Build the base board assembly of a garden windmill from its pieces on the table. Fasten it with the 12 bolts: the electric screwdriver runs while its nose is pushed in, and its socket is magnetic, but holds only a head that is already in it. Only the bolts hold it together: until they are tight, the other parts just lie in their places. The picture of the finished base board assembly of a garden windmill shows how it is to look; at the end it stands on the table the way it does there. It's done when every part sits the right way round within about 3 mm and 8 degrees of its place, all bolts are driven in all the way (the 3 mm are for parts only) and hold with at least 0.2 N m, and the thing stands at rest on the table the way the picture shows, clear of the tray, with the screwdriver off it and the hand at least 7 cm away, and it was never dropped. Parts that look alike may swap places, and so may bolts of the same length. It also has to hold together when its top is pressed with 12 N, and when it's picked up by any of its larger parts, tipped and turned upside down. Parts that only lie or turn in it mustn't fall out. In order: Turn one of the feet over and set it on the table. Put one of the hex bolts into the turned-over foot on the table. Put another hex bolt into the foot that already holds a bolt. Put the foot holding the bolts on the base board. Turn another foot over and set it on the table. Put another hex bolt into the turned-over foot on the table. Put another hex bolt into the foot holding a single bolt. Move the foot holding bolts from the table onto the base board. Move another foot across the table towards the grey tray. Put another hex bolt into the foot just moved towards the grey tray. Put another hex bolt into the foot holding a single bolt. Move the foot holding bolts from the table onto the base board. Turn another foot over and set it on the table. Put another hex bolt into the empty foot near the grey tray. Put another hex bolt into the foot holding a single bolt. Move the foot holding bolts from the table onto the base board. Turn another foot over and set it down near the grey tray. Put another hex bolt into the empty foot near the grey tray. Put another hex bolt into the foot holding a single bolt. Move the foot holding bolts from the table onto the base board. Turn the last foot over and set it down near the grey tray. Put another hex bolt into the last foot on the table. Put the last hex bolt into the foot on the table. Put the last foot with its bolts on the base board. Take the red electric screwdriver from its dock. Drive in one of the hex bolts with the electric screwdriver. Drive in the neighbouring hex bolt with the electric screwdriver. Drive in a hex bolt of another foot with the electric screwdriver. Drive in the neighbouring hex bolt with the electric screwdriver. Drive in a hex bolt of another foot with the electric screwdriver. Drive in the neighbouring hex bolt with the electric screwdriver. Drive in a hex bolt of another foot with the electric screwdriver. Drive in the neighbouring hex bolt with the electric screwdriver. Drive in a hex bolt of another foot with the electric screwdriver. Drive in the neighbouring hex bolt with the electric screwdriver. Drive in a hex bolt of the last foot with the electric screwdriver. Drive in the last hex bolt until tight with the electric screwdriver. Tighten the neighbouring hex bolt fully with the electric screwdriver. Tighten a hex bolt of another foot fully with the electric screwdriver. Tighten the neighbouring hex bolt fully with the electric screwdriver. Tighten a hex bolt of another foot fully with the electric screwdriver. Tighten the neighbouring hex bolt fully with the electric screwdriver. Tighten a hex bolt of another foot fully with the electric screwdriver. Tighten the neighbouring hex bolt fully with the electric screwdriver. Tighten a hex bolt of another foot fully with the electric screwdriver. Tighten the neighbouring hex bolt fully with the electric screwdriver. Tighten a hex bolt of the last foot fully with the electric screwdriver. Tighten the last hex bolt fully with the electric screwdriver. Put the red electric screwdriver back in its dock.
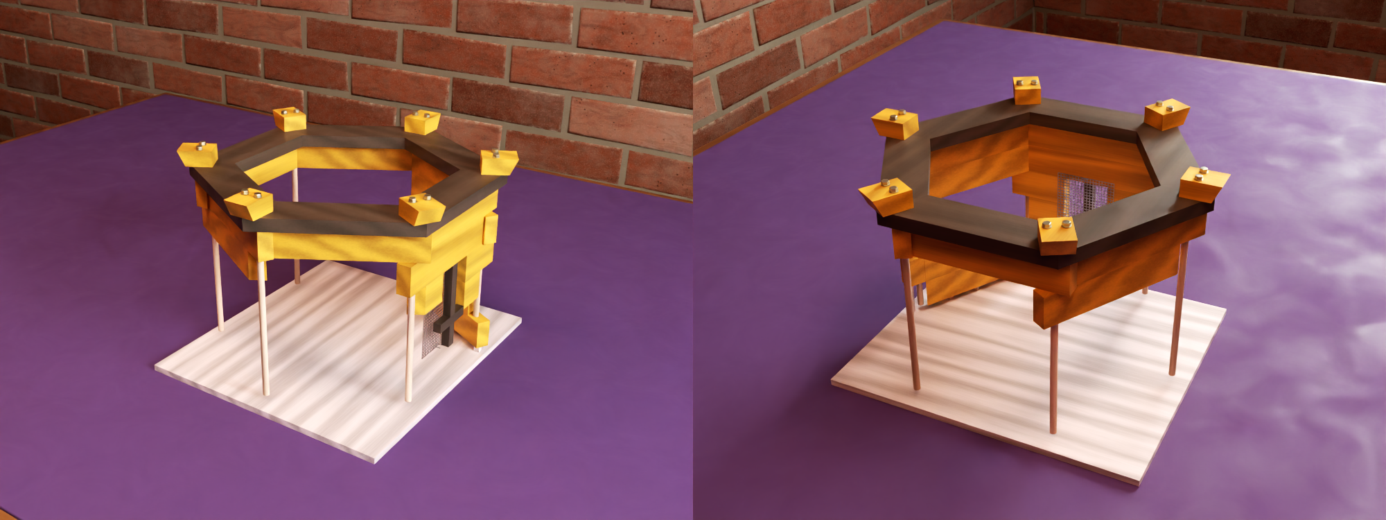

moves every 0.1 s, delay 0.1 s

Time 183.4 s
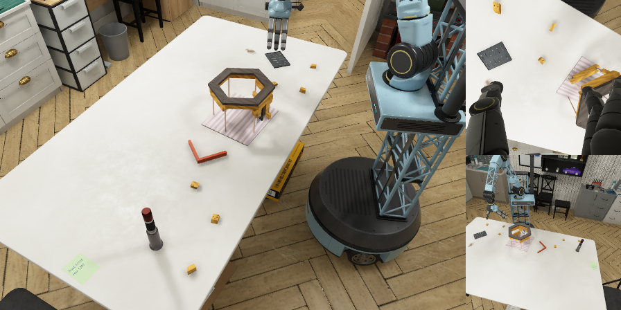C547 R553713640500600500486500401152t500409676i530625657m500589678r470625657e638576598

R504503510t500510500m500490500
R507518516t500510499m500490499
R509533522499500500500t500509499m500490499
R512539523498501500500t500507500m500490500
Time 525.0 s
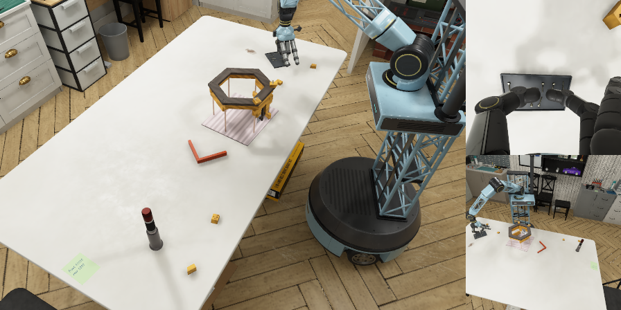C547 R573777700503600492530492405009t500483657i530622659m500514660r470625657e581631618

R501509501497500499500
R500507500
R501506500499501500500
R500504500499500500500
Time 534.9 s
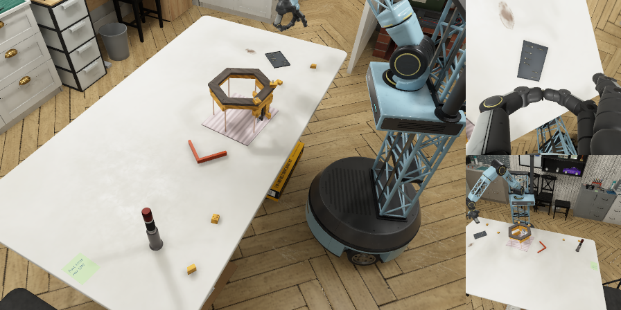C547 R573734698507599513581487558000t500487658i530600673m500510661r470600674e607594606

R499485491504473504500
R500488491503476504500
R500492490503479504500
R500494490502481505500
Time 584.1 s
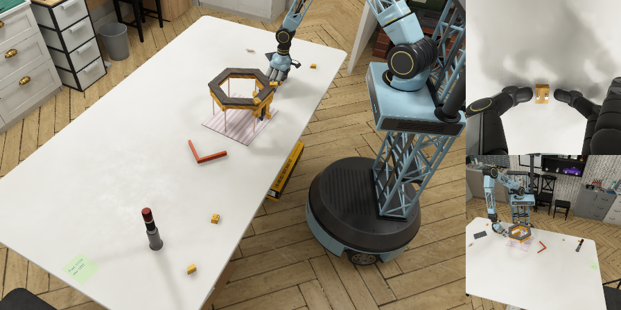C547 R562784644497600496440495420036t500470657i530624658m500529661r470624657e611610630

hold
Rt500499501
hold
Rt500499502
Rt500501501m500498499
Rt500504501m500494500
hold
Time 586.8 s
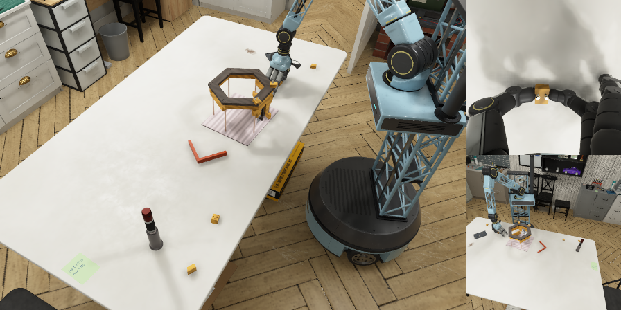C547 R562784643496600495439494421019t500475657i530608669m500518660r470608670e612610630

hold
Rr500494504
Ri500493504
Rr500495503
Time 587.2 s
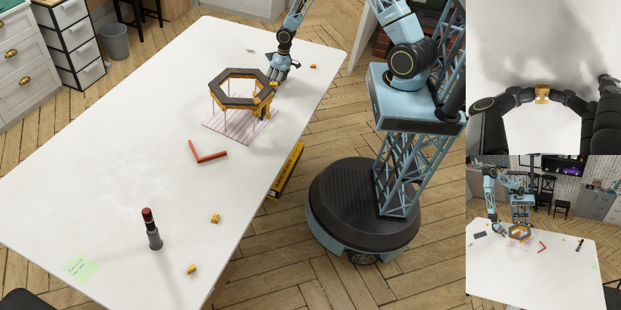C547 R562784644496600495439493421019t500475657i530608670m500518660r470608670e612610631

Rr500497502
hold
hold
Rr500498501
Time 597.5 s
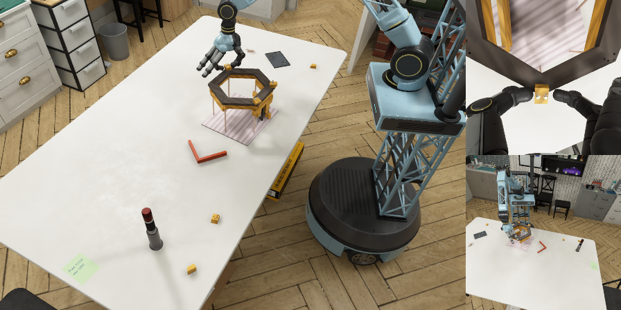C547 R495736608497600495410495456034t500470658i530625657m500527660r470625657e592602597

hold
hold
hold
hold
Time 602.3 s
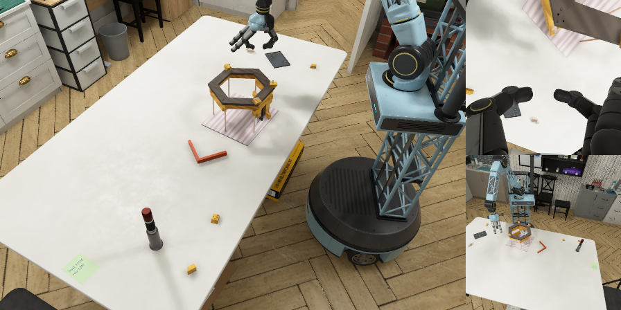C547 R535729640495600498401495491036t500469658i530625657m500529660r470625657e617586601

R540515535501512500500
R541516533501512500500
R542516532500512500500
R541515532500511499500e512501516
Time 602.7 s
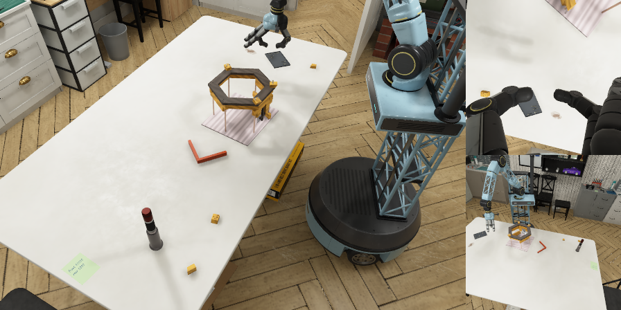C547 R554736655494600499401494511036t500469658i530625657m500529660r470625657e624586607

R540515533501511499500
R540515533501510500500
R541515533501510500500
R541515533501509500500
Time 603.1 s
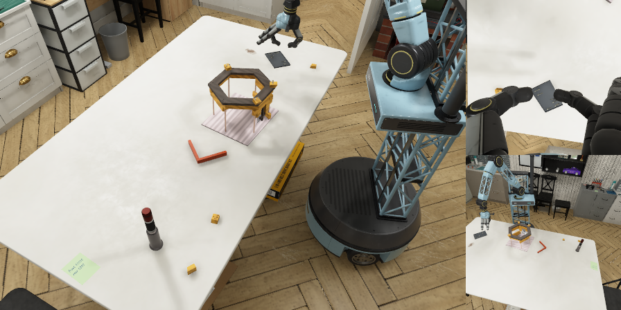C547 R569742667494600500403494524036t500469658i530625657m500529660r470625657e628587612

R539515532500508500500
R535515529500507500500
R530514525501505499500
R521512517501503499500
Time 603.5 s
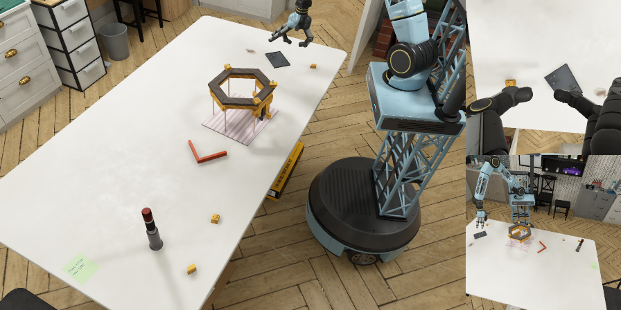C547 R585749680494600501407494535036t500469658i530625657m500529660r470625657e633589620

R512510510
R505506505
hold
hold
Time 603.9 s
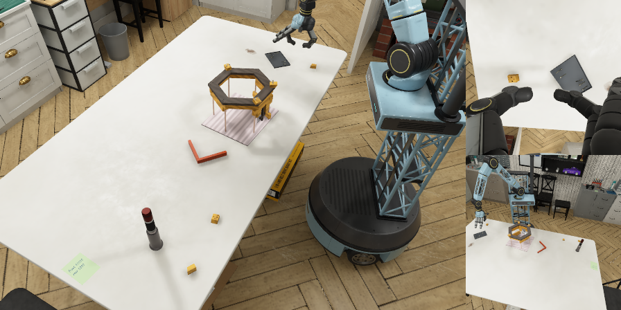C547 R590752684495600502407495537036t500469658i530625657m500529660r470625657e634592624

hold
hold
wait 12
R501499500
R502494500
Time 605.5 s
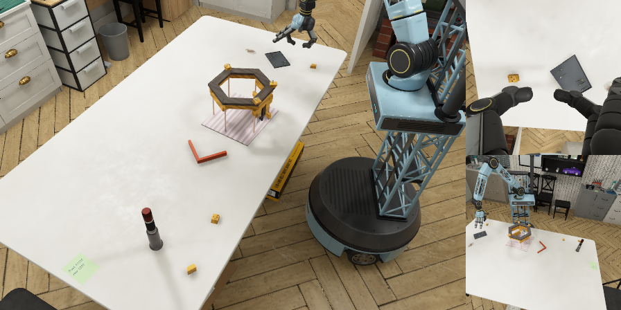C547 R590752684495600502407495537036t500469658i530625657m500529660r470625657e634592624

R504490499500501500500
R510495499500506500500
R516505499500512500500
R518514499500520500500
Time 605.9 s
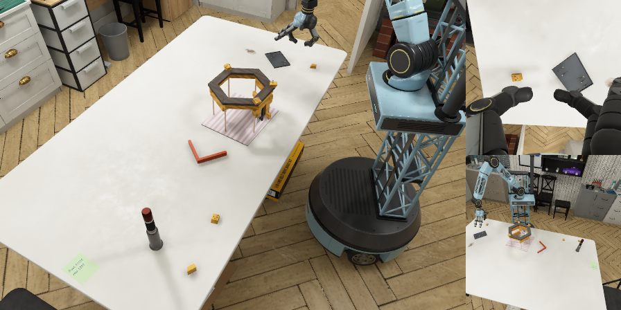C547 R594751684495600502411495544036t500469658i530625657m500529660r470625657e635590622

R518517499500528500500
R516518499500532500500
R515517499500533500500
R514516499500533500500
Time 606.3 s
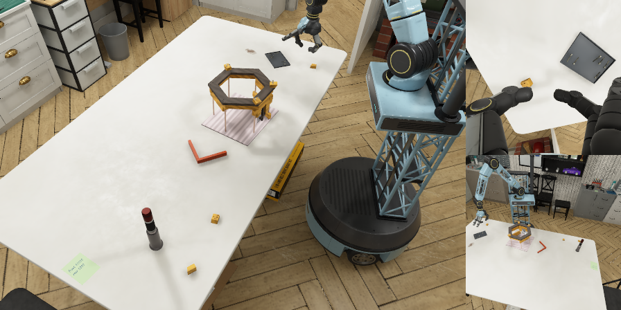C547 R600757683496600504434495575036t500469658i530625657m500529660r470625657e632592623

R513516499500533500500
R513516499500532499500
R513516500501532499500
R512517499501533500500
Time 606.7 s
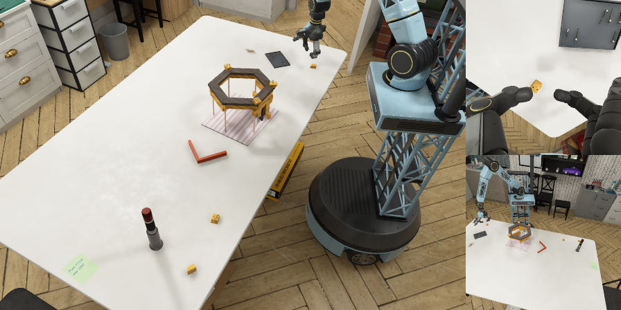C547 R606764683499600505476495597036t500469658i530625657m500529660r470625657e625595623

R513519499500532500500
R513520499500528500500
R511520499500523500500
R508517499500514500500
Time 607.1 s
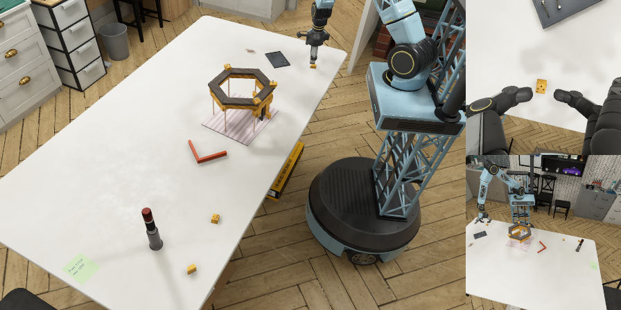C547 R611772683501600505520495598036t500469658i530625657m500529660r470625657e619600625

R505515500500506500500
R502510500
hold
hold
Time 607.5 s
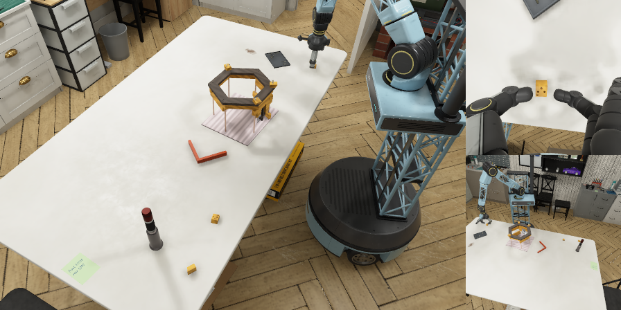C547 R613777683501600505529495595036t500469658i530625657m500529660r470625657e617604629

hold
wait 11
R501501500
R501505500
R500509500
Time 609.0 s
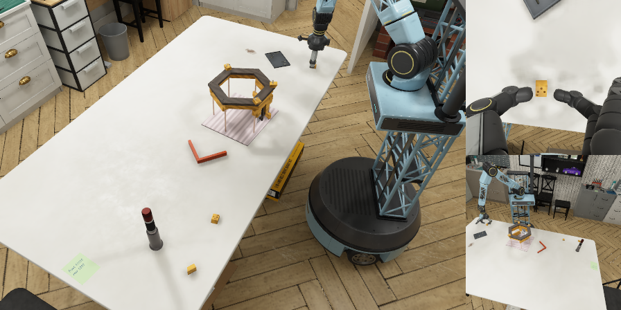C547 R613777683501600505529495596036t500469658i530625657m500529660r470625657e617604629

R500510499
R500509499
R500507499
R500506499
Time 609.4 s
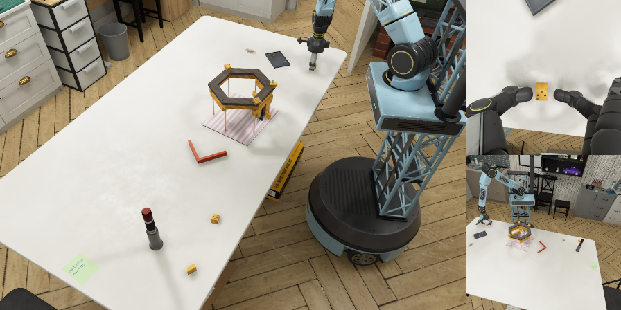C547 R613781682501600505529495596036t500469658i530625657m500529660r470625657e617607631

R500504499
R500503499
R500503499
hold
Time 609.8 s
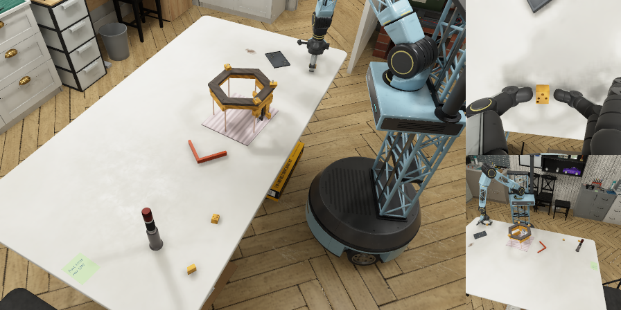C547 R613783682501600505529495596036t500469658i530625657m500529660r470625657e617608633

R501501500
hold
R500501500
Rt500500501
hold
Rt500504501m500496500
Rt500505500m500495500
Rm500495500
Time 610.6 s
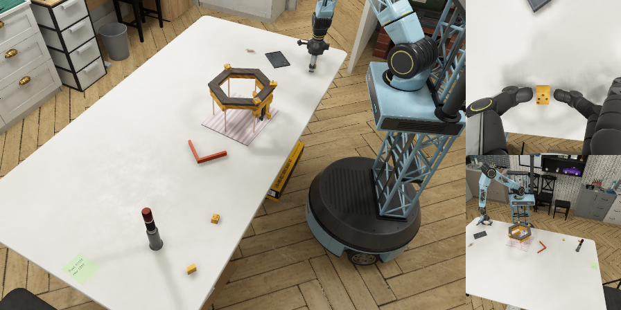C547 R613784682501600505529495596035t500470658i530625657m500528660r470625657e617608633

Rt500503500m500495500
Rt500502500m500495500
Rt500502500m500495500
Rt500503500m500495500
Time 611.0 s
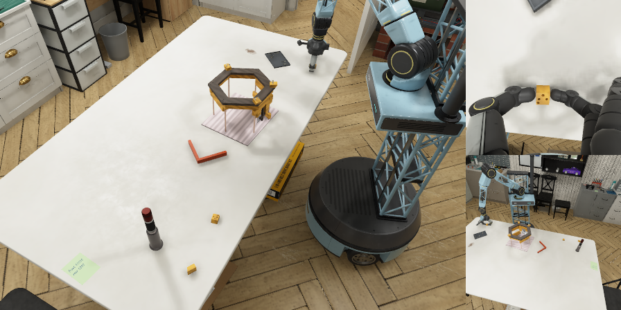C547 R613784682501600505529495596023t500474657i530625657m500521660r470625657e617608633

Rt500504500m500499500
Rt500500499i500499501m500498499r500498502
Ri500496504r500495504
Rt500501500i500494505m500496498r500494505
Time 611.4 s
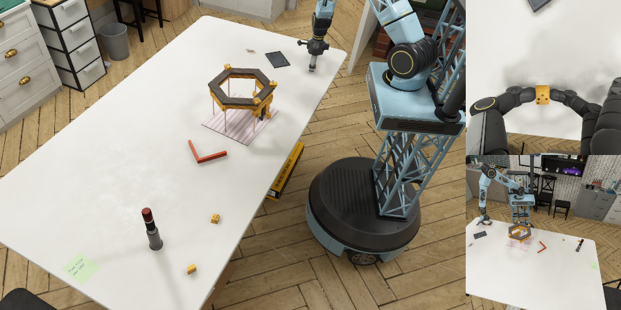C547 R613784682501600505529495596021t500476657i530625657m500520660r470625657e617608633

Ri500494505r500494505
Ri500495504r500493505
Ri500495504r500493505
Ri500495503
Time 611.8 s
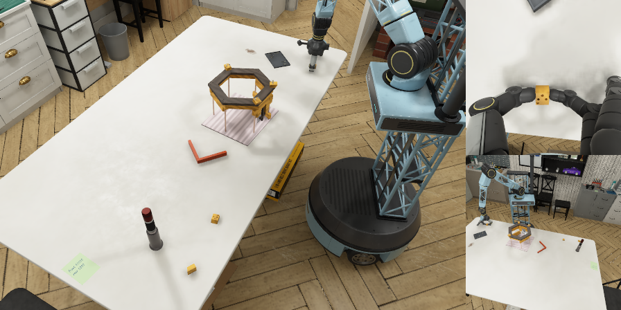C547 R613784682501600505529495596020t500475657i530618662m500519660r470617663e617608633

Rr500496503
Ri500497502
Ri500497502
hold
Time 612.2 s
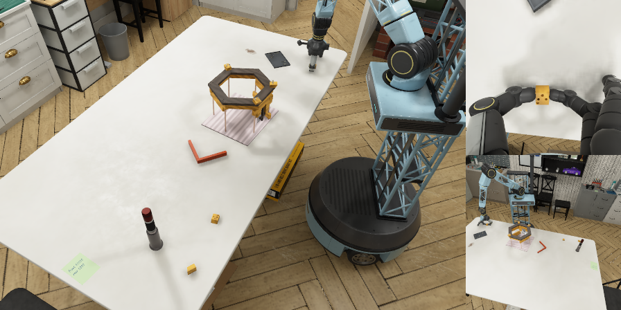C547 R613784682501600505529495596020t500475657i530612666m500519660r470612667e617608633

hold
hold
hold
hold
hold
hold
Rm500497499
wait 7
R501495500
R501487500
R499475498500496500500
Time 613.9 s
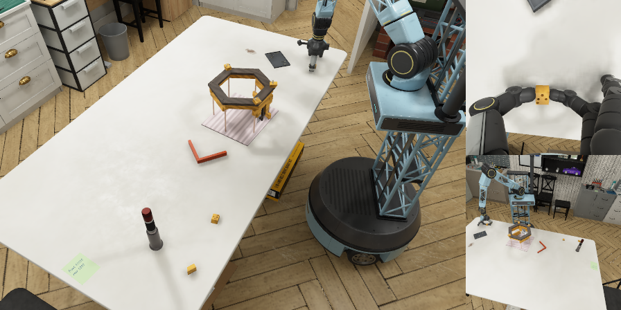C547 R613782682501600505529495596021t500475658i530611667m500519660r470611667e617607631

R497466495500492500500
R493459487500485499500t500502499
R489457479500479499500
R484461469500475500500
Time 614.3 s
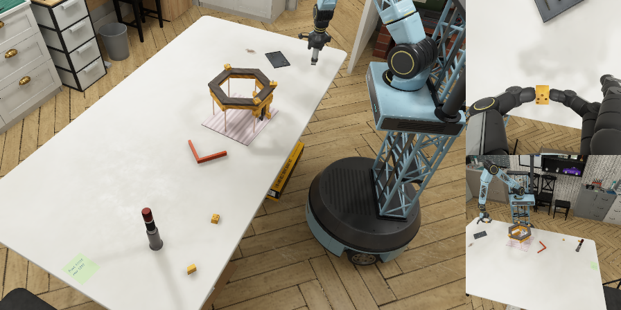C547 R612770680501600505518495598021t500475658i530611668m500519660r470611668e620598623

R481467463500472500500
R480473459499470499500
R478476457499469499500
R478479456499471500500
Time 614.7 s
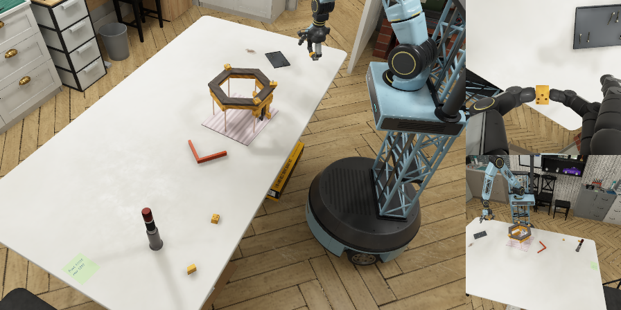C547 R604755665499600506478494597021t500475658i530611668m500519660r470611668e625585608

R477480454499473500500
R476481454499477500500
R473482456499481500500
R471483459499488500500
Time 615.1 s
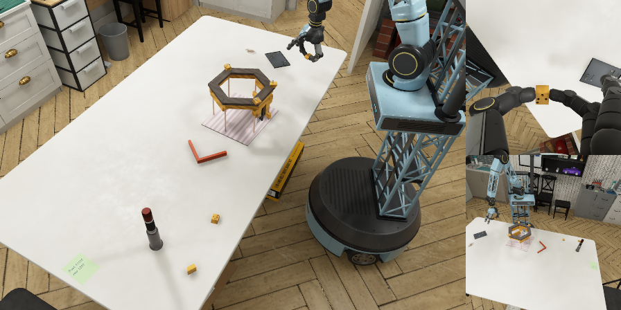C547 R594747646497600505442494581021t500475658i530611668m500519660r470611668e630578595

R468483462
R468483467496499503500
R470485474493500507500
R475488483490500510500
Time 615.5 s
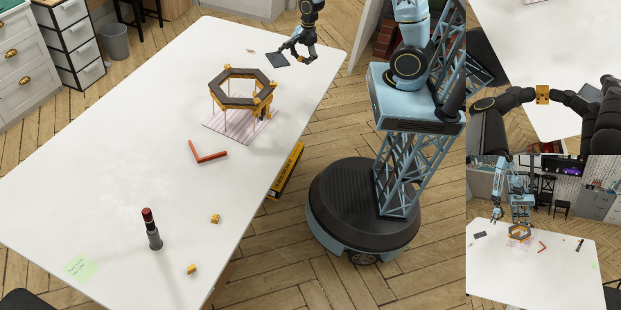C547 R581739630495600503433495574021t500475658i530611668m500519660r470611668e631574584

R478491487489500511500
R481493489488500512500
R483493490487499512500
R483494492487499513500
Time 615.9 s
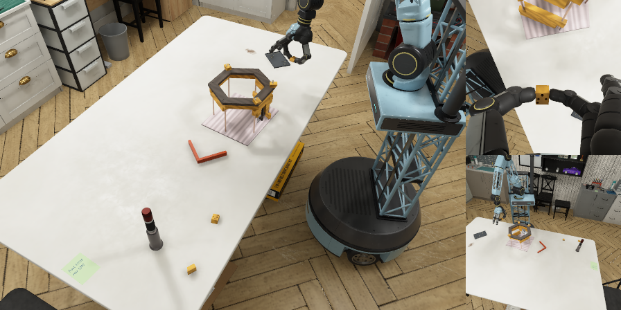C547 R571735623481598489433495574020t500475658i530611668m500519660r470611668e637573589

R483494493487500514500
R482494494486500515500
R480493494484500516500
R477494494482500518500
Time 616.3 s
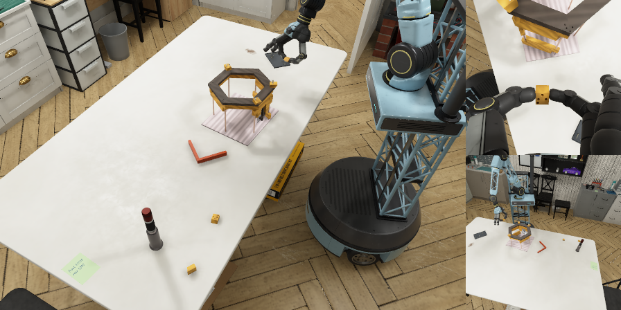C547 R563732619465589473433496574020t500475658i530611668m500519660r470611668e642576599

R475494493480500520500
R474493492478500522500
R472493491477500524500e498537557
R471493490477500524500e487540551
